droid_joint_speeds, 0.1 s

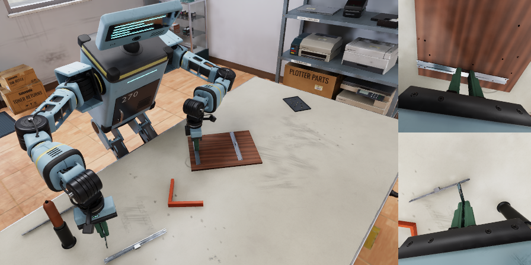R joints 126 58 -104 64 97 -82 29, 581 -521 92, 0 0 -100, -41 -91 0, 3. L joints 102 19 -84 102 73 -93 -50, 455 33 26, 0 0 -100, 75 -66 0, 17. Torso joints 356. Base. Camera 1196 -687 851, -57 57 -59, 73 68 -5

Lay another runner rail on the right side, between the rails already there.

[0.00, -0.01, 0.00, -0.02, 0.00, 0.00, -0.01, 1.00, -0.03, 0.01, -0.02, -0.01, -0.04, 0.04, -0.03, 1.00, -0.001, 0.000, 0.000, 0.00]
